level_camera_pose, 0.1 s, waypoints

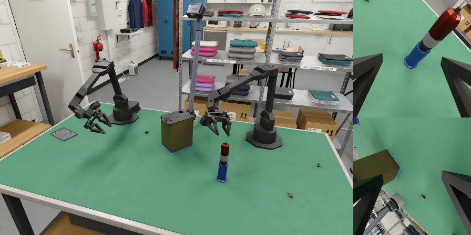R -369 611 1069, 77 64 -3, -61 75 25, 66. L 222 572 953, 20 56 -81, -83 -34 -44, 66. Camera 1507, 0 45 89, 100 0 0
R408653517577564497439575525066 L555643488520556419417466456066

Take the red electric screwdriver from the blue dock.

R388654525561579491429559540065 L556646488506539408402486488066
